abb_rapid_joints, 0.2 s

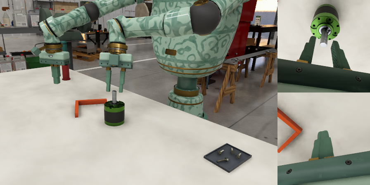R joints 67 36 -76 68 98 -94 29, 546 -274 102, 0 0 -100, 52 -86 0, 0. L joints 70 7 -91 84 86 -112 -24, 466 14 124, 24 19 -95, -63 78 -1, 34. Torso joints 380. Base. Camera 915 600 367, -66 -68 -33, -72 69 3
T_ROB_R: MoveAbsJ [66.6,35.5,-76.0,68.4,98.1,-94.4,29.2], vmax, fine, tool0;
T_ROB_R: g_MoveTo 0.0;
T_ROB_L: MoveAbsJ [70.0,6.9,-91.1,84.4,86.4,-111.9,-24.4], vmax, fine, tool0;
T_ROB_L: g_MoveTo 33.7;
Set_torso [379.6];
Set_base [0.0,0.0,0.0];

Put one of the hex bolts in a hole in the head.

T_ROB_R: MoveAbsJ [66.5,35.5,-75.9,68.4,98.1,-94.3,29.2], vmax, fine, tool0;
T_ROB_L: MoveAbsJ [73.0,7.7,-91.2,87.7,92.6,-116.7,-17.8], vmax, fine, tool0;
